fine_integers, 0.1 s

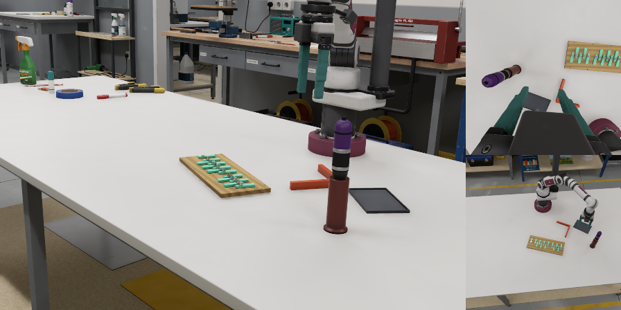R 437 256 1019, 3 -2 -100, -33 -94 1, 60. Camera 1346 1030 1213, -64 -71 -27, -75 66 2
43744,25558,101941,30835,-5212,572,5957

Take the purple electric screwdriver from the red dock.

45271,29248,102461,31257,-1429,2090,5957
